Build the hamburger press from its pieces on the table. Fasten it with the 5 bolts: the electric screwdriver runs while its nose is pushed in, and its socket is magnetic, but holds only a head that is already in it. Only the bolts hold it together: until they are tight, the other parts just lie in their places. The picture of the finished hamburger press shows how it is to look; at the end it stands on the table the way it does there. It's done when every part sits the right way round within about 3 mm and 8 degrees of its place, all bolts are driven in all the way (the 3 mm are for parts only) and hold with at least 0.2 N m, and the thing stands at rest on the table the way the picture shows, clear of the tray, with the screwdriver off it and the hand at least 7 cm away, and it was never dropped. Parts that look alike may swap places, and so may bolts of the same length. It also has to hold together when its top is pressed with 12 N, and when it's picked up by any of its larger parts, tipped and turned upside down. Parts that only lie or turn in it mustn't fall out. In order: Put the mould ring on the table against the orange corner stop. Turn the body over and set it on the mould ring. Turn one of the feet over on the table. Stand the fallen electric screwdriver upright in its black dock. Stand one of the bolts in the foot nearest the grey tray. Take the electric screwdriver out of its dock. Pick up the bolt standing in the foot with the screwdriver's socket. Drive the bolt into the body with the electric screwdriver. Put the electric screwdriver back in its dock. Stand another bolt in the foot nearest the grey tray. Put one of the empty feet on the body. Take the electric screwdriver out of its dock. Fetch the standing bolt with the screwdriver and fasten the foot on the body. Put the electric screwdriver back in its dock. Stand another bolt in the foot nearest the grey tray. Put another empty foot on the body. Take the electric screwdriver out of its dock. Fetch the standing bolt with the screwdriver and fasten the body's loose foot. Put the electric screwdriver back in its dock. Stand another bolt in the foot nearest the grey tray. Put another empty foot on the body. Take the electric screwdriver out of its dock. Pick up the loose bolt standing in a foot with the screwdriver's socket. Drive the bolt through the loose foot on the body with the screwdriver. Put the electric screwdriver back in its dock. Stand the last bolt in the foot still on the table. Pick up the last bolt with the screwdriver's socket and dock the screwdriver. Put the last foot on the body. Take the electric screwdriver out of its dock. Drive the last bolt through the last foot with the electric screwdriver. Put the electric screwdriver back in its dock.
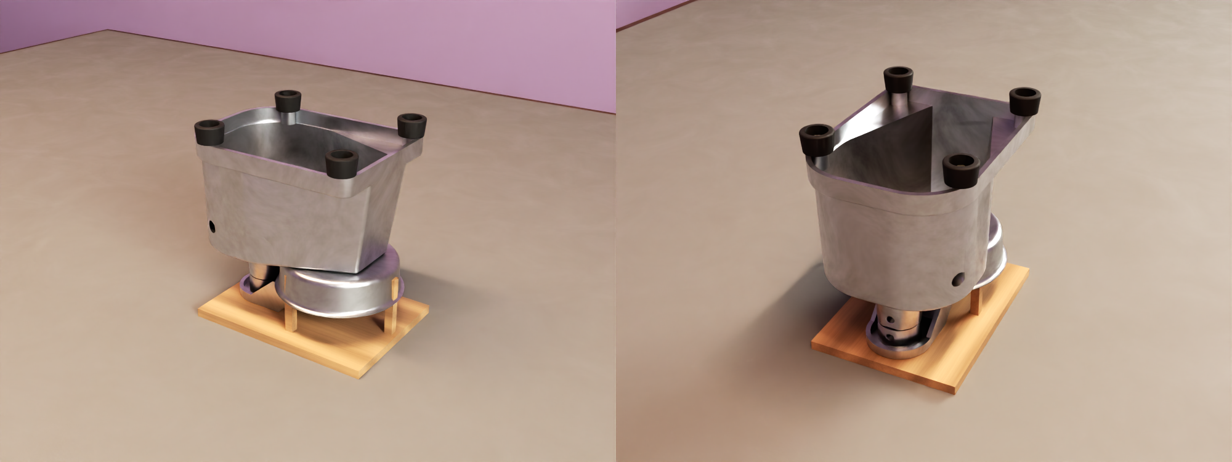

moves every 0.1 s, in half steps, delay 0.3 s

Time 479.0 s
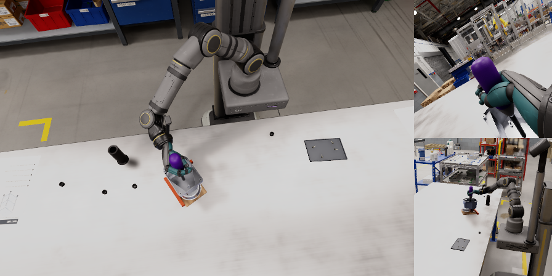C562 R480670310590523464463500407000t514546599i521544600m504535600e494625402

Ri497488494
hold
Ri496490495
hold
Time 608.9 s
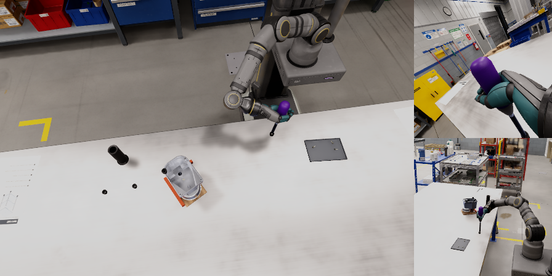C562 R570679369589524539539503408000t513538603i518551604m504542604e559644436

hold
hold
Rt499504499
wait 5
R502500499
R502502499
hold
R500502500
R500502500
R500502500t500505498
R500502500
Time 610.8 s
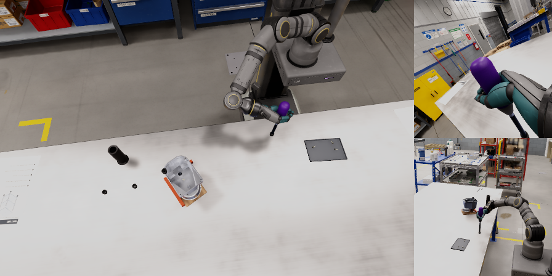C562 R570680369589524539539503408000t513539603i518551604m504542604e559644436

hold
hold
hold
hold
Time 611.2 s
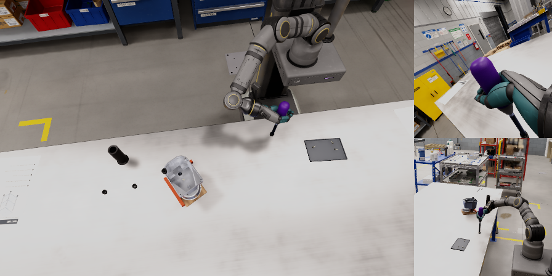C562 R570680369589524539539503408000t513539603i518551604m504542604e559644436

hold
hold
hold
R501500497
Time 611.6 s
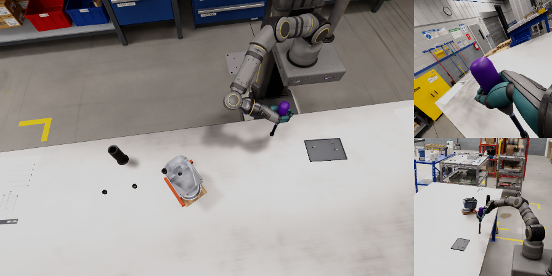C562 R570680369589524539539503408000t513539603i518551604m504542604e559644436

R500500496498506501500
R501500490498520501500
R501500490500534500500
R503500489500544500500
R503500489500548500500
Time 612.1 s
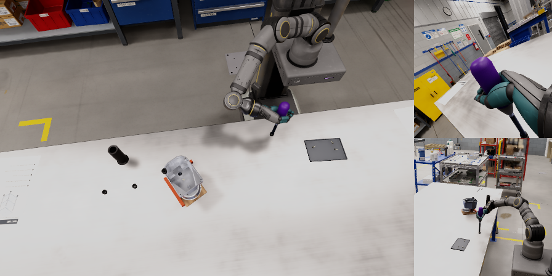C562 R570680368589524537538503408000t513539603i518551604m504542604e559644436

R503500489501548502500m500497499
R501500490501548502500
R500498491501548502500
R500500491500548500500
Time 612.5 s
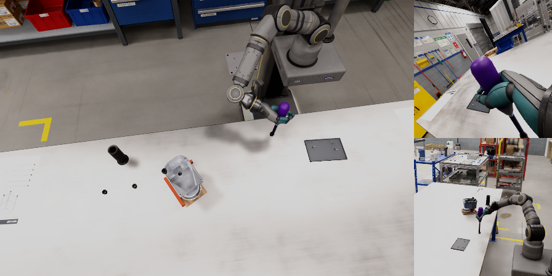C562 R570680366596524516516503401000t513539603i518551604m504542604e559637442

R499498489500548500500
R499500489500548500500
R499500489501548502500
R499500489501548502500
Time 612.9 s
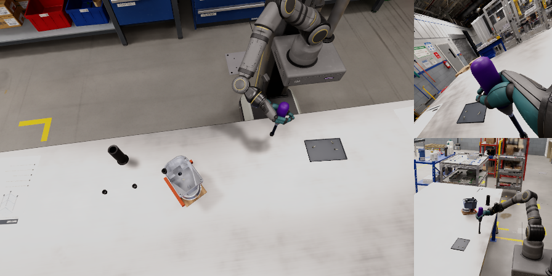C562 R571680364597524491490503401000t513538603i518551604m503541604e562629450

R499500489501548502500
R497502490500548500500
R497502490500546500500
R495502491501546502500
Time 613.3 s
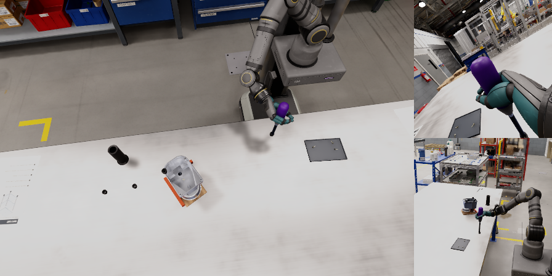C562 R570680361591524466464503407000t513538603i518551604m503541604e566623455

R495502491501546502500
R495504491501548502500
R493504492500548500500
R494504494500542500500
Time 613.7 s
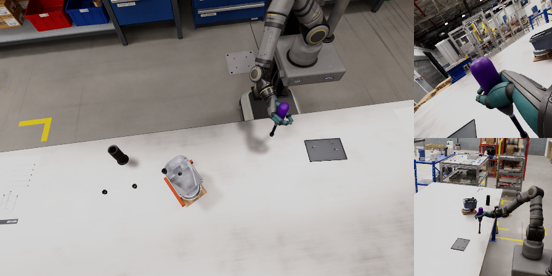C562 R569681359579524444442503419000t513538603i518551604m503541604e570618459

R495504496500528500500
R498502496
hold
hold
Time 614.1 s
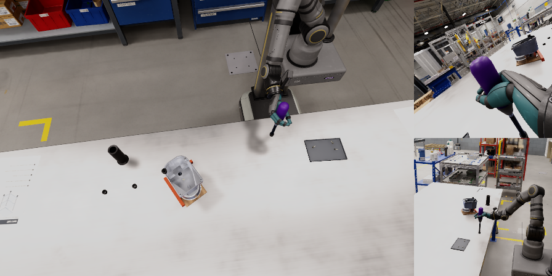C562 R568681358563524426424502435000t513538603i518551604m503541604e576615459

hold
Re533488469
hold
hold
R503498501
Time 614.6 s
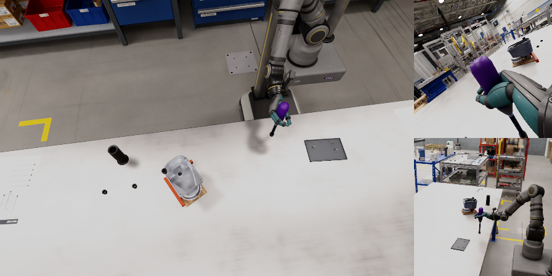C562 R567681357560525424421502438000t513538603i518551604m503541604e577614459

R504498507
R507498508
R506498506
R502500504m500498498
